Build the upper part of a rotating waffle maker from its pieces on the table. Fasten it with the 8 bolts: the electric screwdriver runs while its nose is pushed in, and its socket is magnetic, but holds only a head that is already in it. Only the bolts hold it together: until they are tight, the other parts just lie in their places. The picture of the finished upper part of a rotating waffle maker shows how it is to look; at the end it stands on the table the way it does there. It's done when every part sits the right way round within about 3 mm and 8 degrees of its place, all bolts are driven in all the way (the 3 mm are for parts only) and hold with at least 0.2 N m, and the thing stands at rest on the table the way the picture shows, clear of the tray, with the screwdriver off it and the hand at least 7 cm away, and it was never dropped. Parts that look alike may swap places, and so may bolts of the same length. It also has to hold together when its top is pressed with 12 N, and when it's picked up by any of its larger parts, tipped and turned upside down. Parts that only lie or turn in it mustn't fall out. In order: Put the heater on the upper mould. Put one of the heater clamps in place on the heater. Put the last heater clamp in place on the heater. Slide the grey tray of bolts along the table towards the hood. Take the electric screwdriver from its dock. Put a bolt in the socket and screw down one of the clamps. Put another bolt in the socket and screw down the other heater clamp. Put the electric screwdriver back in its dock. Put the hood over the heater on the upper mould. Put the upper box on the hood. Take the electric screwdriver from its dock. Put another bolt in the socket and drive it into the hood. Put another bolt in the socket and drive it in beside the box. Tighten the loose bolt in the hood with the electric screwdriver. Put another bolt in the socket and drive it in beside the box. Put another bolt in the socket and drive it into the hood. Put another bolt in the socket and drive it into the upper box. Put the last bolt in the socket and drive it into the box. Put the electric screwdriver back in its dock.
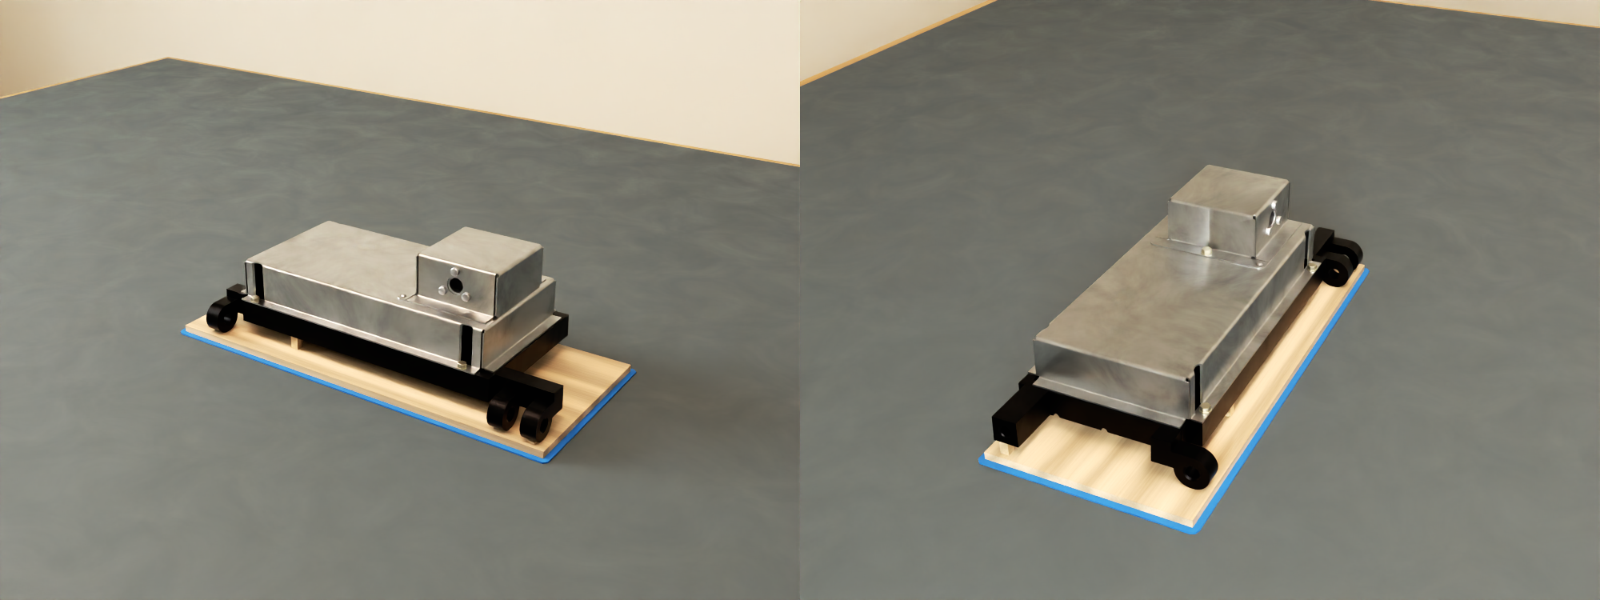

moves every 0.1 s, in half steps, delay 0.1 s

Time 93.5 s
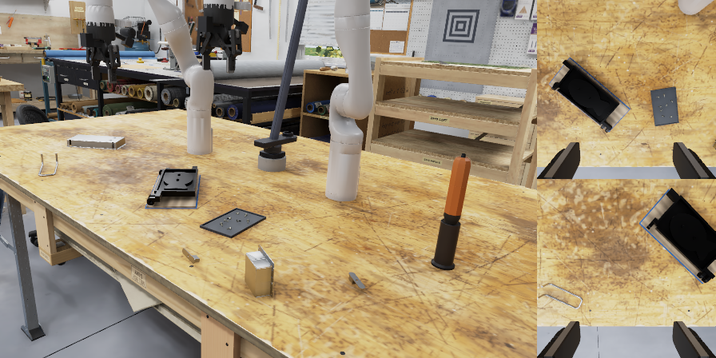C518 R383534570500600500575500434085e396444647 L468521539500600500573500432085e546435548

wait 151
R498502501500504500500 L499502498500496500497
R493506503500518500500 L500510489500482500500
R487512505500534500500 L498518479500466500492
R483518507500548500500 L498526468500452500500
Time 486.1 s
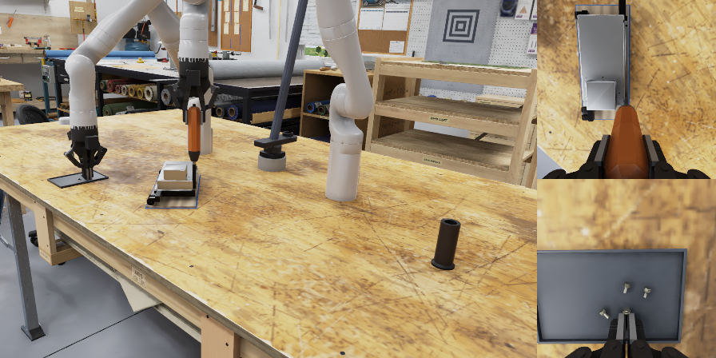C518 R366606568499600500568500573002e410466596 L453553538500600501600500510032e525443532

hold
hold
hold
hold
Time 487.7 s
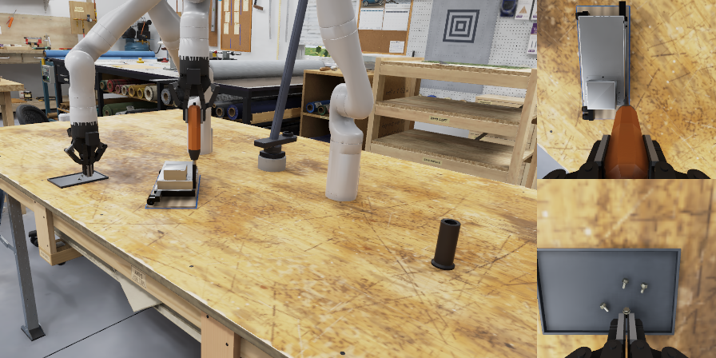C518 R366600569501600499564500577002e409462601 L453552538499600501600501510032e526442532

R520462518490458487500 L501448502
R521466519488456486500 L497436508
R522468517486456486500 L484426520
R520468516486456486500 L469426539
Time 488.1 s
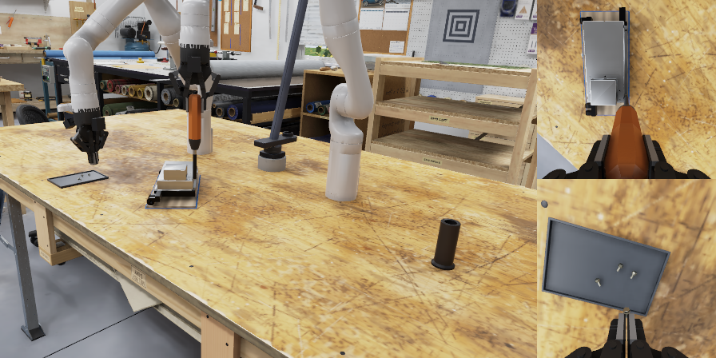C518 R370594572510599495541501591002e404457610 L453543539499600501600501510032e529441534

R522470517484456487500 L453442559
R520476516485458489500 L443466571
R520480516483460490500 L438484580
R520482516483460490500 L434492581
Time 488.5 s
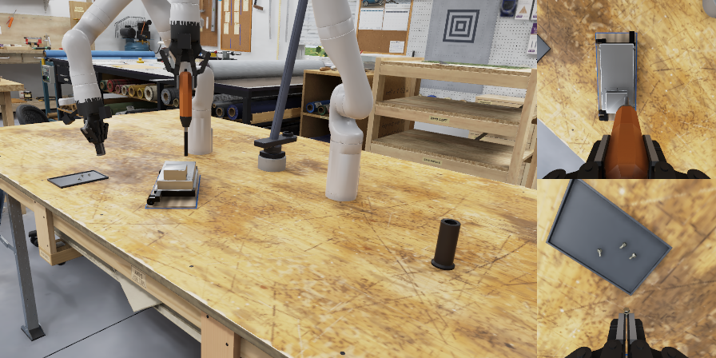C518 R375587575521597489510509599002e398453621 L444531550500600501600500510032e521443537

R520484518481460491500 L434500581
R520484516479460491500 L435508579
R518488516477462492500 L438518575
R518490516477462492500 L445528566
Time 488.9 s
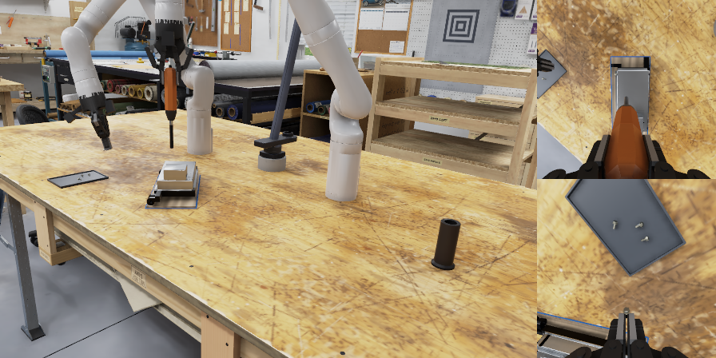C518 R379584578532593484481523595002e392451629 L430531567500600501600500510032e505450542

R520492516477462492500 L462540548
R520494516475462493500 L479544528
R520496516474464494500 L489538511
R520496518474466494500 L496528502
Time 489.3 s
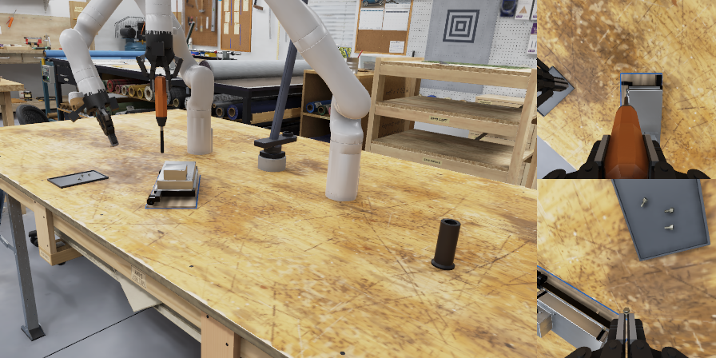C518 R384581582543588477455542578002e384452638 L421541578500600501600500510032e494457548

R520496518474466494500 L501524497
R521496515472464494500 L499522498
R520498516470464495500 L500522500
R520498516469466498500 L502516499
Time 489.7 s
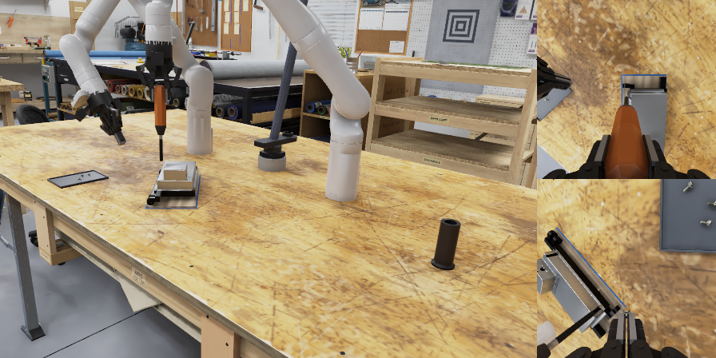C518 R388581585551582473441556558002e379454644 L421546578499600501600501510032e493457547

R520498516468468496500 L502506499
R521498515466468497500
R520500518464468497500 L500496500
R520498518462468498500
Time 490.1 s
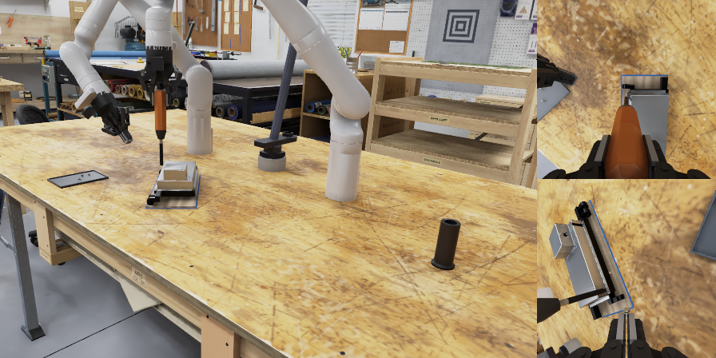C518 R392580589560574469431567526002e371458651 L421548578499600501600501510032e493457547

R520500518462468498500
R523500519461470499500
R524500521459470500500
R524498521457470501500
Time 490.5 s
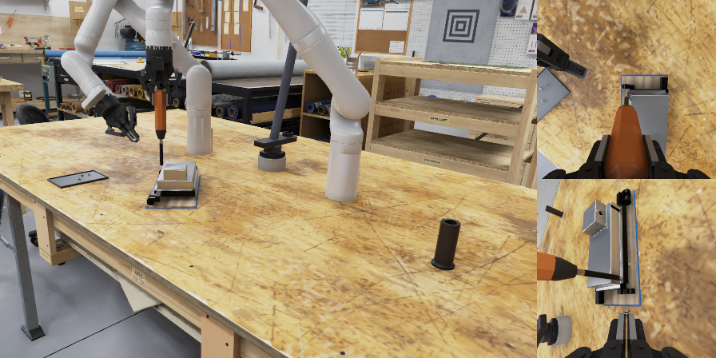C518 R398580593569562464430570485002e360467663 L421548578499600501600501510032e493457547

R523498519455472501500
R524498521455472501500
R526498520453474502500
R526498520449474502500
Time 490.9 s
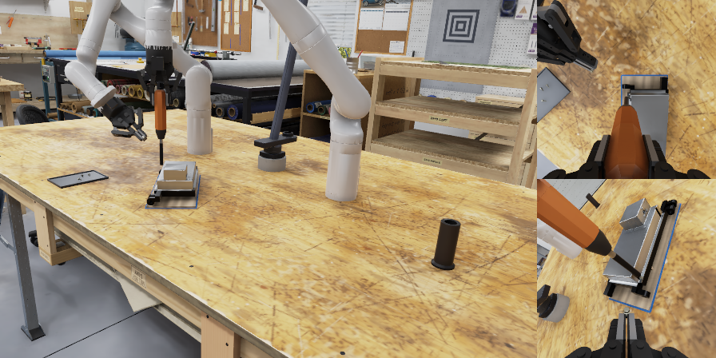C518 R402579597576552461435560453002e353474672 L421548578499600501600501510032e493457547

R526500520447476503500
R527500523447476503500
R530498526445478503500
R535498531445482503500
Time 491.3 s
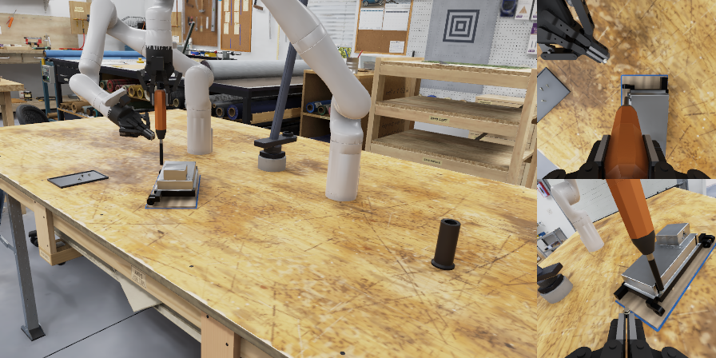C518 R408579602582538458445534424002e345489685 L421548578499600501600501510032e493457547

R544498538450484504500
R549500545460488503500e497554560
R545502542479494502500
R538506534
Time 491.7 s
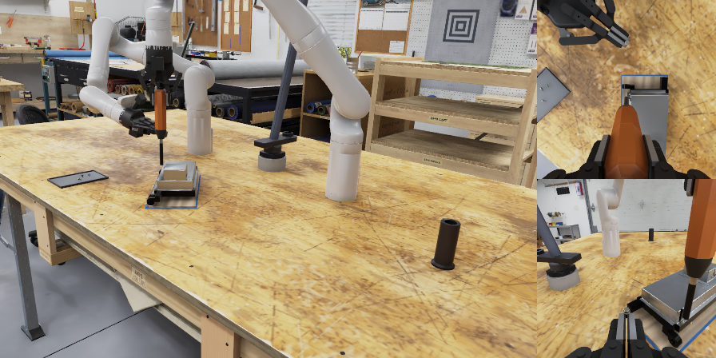C518 R416579610587524456454502411002e342504699 L421548578499600501600501510032e493457547

R527508523
R517510515
R511508506
R506504500
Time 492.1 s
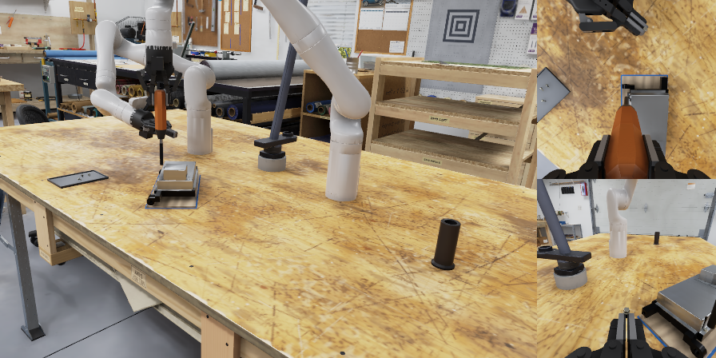C518 R423581615587523456455499411002e343507704 L421548578499600501600501510032e493457547

R505502496
R506500498
R504500498
R502500499
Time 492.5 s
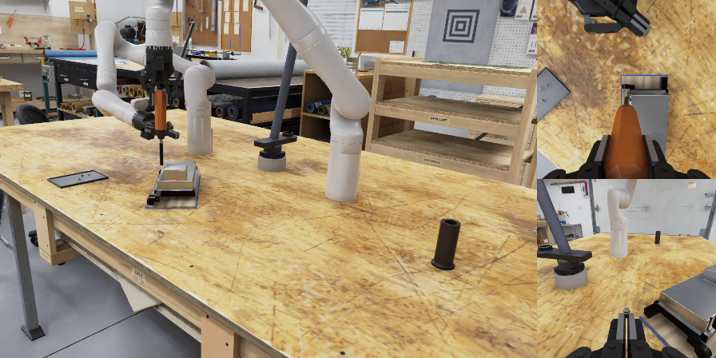C518 R424581615587523456455500411002e342507703 L421548578499600501600501510032e493457547

hold
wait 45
L502500499
L504504500
L509506501
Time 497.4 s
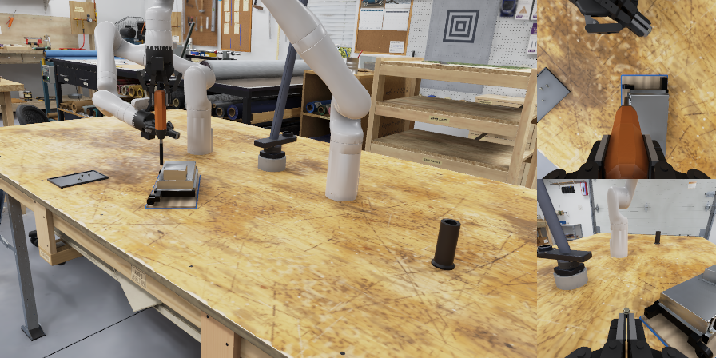C518 R424582615587523456455500411002e342507703 L421548578499600501600501510032e493457547

L506504500
L502504499
L500504500
L500508500
